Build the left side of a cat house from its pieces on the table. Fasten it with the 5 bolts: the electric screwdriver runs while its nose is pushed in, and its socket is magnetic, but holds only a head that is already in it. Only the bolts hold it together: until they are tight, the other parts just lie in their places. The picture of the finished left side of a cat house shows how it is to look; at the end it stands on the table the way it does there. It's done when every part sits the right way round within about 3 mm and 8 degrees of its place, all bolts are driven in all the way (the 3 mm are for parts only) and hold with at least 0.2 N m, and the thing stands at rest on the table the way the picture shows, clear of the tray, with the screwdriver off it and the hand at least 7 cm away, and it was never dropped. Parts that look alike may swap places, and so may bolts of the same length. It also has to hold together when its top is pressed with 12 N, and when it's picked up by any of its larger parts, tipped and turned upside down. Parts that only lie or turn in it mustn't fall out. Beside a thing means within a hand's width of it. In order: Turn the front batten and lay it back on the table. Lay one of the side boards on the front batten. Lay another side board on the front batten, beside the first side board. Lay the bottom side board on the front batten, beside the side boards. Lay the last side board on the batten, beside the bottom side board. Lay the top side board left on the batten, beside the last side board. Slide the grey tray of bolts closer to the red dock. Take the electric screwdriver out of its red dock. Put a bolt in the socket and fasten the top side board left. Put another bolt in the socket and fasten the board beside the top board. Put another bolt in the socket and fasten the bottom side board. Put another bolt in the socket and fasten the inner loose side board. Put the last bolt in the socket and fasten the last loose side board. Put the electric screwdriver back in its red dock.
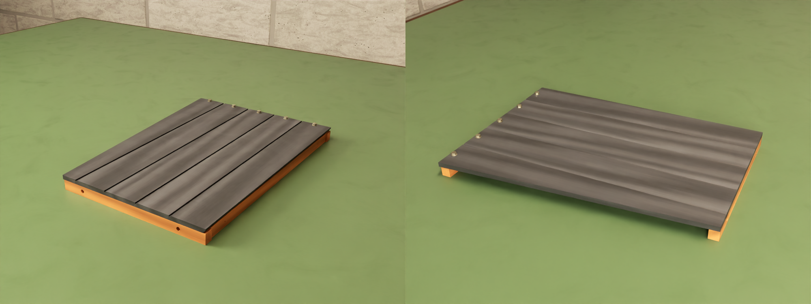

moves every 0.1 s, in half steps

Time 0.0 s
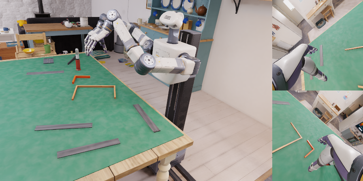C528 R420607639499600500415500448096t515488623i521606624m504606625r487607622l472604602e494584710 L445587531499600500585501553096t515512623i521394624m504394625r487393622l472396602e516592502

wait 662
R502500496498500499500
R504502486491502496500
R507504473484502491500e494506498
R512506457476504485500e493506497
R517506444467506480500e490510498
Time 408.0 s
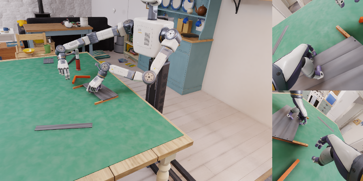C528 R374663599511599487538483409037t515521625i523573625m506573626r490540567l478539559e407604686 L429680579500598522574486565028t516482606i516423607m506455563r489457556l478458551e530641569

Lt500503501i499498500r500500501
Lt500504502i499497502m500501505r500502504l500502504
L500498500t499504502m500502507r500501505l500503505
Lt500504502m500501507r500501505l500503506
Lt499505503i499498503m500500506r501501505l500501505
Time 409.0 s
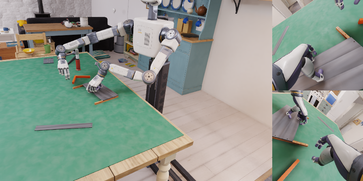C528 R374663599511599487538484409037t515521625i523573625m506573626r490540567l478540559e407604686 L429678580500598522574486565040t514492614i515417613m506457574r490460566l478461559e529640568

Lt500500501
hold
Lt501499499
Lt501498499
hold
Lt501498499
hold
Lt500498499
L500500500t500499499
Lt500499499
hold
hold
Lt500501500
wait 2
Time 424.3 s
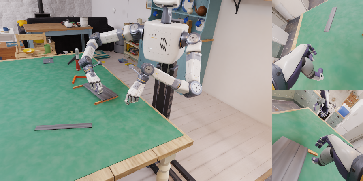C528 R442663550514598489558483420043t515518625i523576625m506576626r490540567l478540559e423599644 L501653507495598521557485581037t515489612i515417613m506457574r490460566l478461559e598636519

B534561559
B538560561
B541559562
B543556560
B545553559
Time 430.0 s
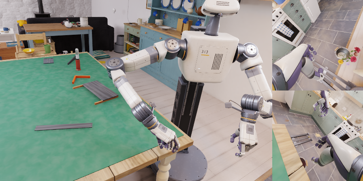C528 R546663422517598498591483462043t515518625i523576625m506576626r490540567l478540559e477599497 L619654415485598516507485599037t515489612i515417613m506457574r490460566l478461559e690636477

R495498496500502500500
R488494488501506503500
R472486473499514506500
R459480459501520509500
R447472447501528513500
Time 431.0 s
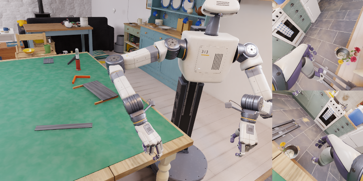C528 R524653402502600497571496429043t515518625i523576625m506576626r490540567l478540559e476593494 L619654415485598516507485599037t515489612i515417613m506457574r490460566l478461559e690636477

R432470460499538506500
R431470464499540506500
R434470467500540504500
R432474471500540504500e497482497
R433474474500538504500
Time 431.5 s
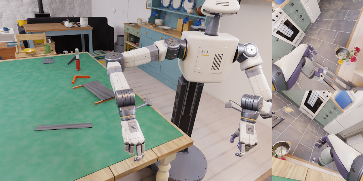C528 R505645392496600498540500408043t515518625i523576625m506576626r490540567l478540559e476590493 L619654415485598516507485599037t515489612i515417613m506457574r490460566l478461559e690636477

R432476480501540503500
R434480487500540500500
R434482491500540500500
R435482494501540498500
R434482496499540497500
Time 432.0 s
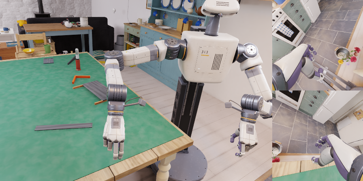C528 R489640389496600500506500400043t515518625i523576625m506576626r490540567l478540559e475587494 L619653415485598516507485599037t515489612i515417613m506457574r490460566l478461559e690636477

R434484498499540497500
R435484499498540499500
R437486499499540497500
R438490504499540497500
R440494509500540496500
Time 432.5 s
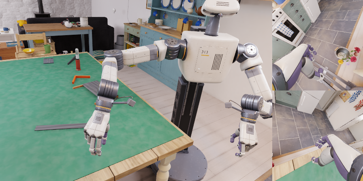C528 R473636389499600499471499404043t515518625i523576625m506576626r490540567l478540559e474586495 L619654415485598516507485599037t515489612i515417613m506457574r490460566l478461559e690636477

R441496516500540496500
R443498521500540496500
R443498521500540496500
R443498521498540495500e496490509
R444498520498540495500
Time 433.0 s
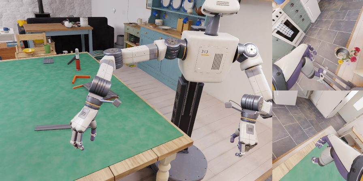C528 R458635394504600498440501420043t515518625i523576625m506576626r490540567l478540559e473585498 L619653415485598516507485599037t515489612i515417613m506457574r490460566l478461559e690636477

R442500523498540495500
R444502524500538496500
R447504527500540496500
R450508531500540496500
R452510536498540495500
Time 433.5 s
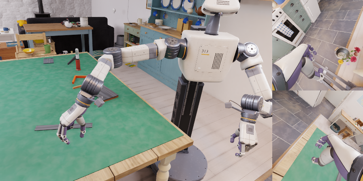C528 R445636400507600495416503445043t515518625i523576625m506576626r490540567l478540559e473584500 L619654415485598516507485599037t515489612i515417613m506457574r490460566l478461559e690635477

R454512541499540493500
R456514542501540494500
R457514540500540496500
R458514538500540496500
R459514541500540496500
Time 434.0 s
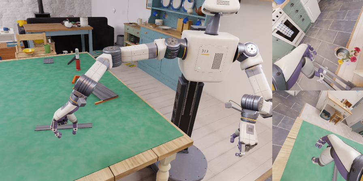C528 R434640410509599491404507474043t515518625i523576625m506576626r490540567l478540559e472584503 L619654415485598516507485599037t515489612i515417613m506457574r490460566l478461559e690635477

R459516541500538496500
R460516544500538496500
R463518545500540496500
R469520548502540496500
R472524549503540497500
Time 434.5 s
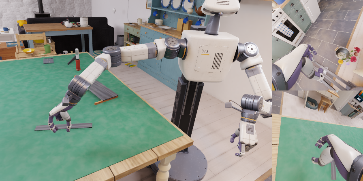C528 R424644422510599487401511512043t515518625i523576625m506576626r490540567l478540559e471584504 L619654415485598516507485599037t515489612i515417613m506457574r490460566l478461559e690635477

R475526553503540497500
R479528554503540497500
R478528556503540497500
R479526554503538497500
R479526554503540497500
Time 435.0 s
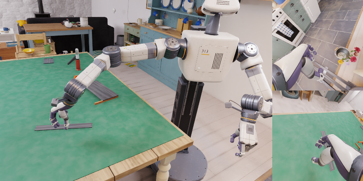C528 R418651436508599487412513545043t515518625i523576625m506576626r490540567l478540559e471585506 L619654415485598516507485599037t515489612i515417613m506457574r490460566l478461559e690635477

R481526555505540498500
R482528558505540498500
R486528557504538500500
R493528558506538501500e498498504
R501528559509538499500
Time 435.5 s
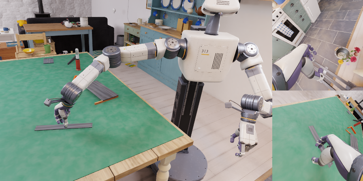C528 R415658450504599489432511573043t515518625i523576625m506576626r490540567l478540559e470586507 L619654415485598516507485599037t515489612i515417613m506457574r490460566l478461559e690635477

R505528561511540500500
R506530561513540501500
R506532561512540503500
R508532562510538502500
R508530562511538500500
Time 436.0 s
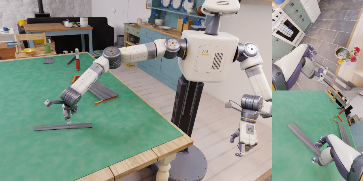C528 R416665465500600496458504591043t515518625i523576625m506576626r490540567l478540559e470587508 L619654415485598516507485599037t515489612i515417613m506457574r490460566l478461559e690635477

R505526559511536500500
R506524548510532502500
R505520539508524501500
R503514528506516501500
R502506516503510499500
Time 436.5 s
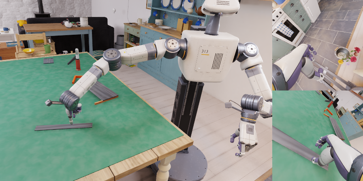C528 R417671477499600504481496598043t515518625i523576625m506576626r490540567l478540559e471590508 L619654415485598516507485599037t515489612i515417613m506457574r490460566l478461559e690635477

hold
hold
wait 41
R498504499
R498510499
R496518498
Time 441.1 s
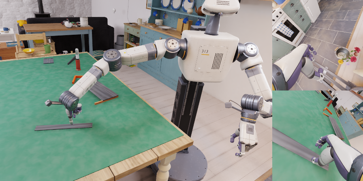C528 R417672477500600504483496598043t515518625i523576625m506576626r490540567l478540559e471591508 L619653415485598516507485599037t515489612i515417613m506457574r490460566l478461559e690635477

R496524500
R496526498
R498524499501498503500
R498518499
R500512500
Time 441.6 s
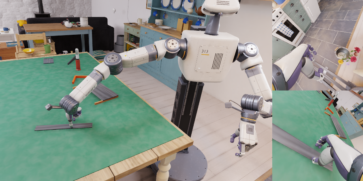C528 R416677477499600504482496598043t515518625i523576625m506576626r490540567l478540559e473595505 L619654415485598516507485599037t515489612i515417613m506457574r490460566l478461559e690635477

hold
R500502500
hold
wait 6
R500506500
R500510500
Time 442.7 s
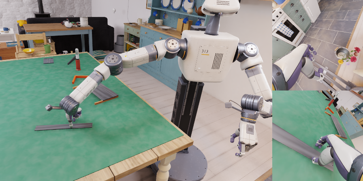C528 R416678477498600504482496598043t515518625i523576625m506576626r490540567l478540559e473596504 L619654415485598516507485599037t515489612i515417613m506457574r490460566l478461559e690635477

R500512500
R500510500
R501508498501500498500
R502508496
R501510494t501502499
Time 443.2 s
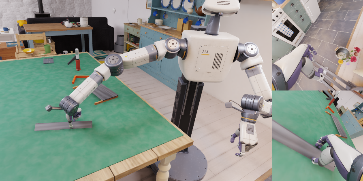C528 R416679477499600503482496598044t515517624i523576625m506576626r490540567l478540559e474596503 L619654415485598516507485599037t515489612i515417613m506457574r490460566l478461559e690635477

hold
R502508494
hold
R501508494t501500501
R501508494t501499501
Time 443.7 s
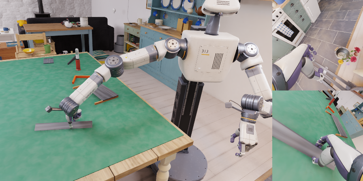C528 R416680476499600504482496598042t515519623i523576625m506576626r490540567l478540559e475597502 L619654415485598516507485599037t515489612i515417613m506457574r490460566l478461559e690635477

hold
Rt501498501
hold
Rt501497501
Rt501496501e501520507
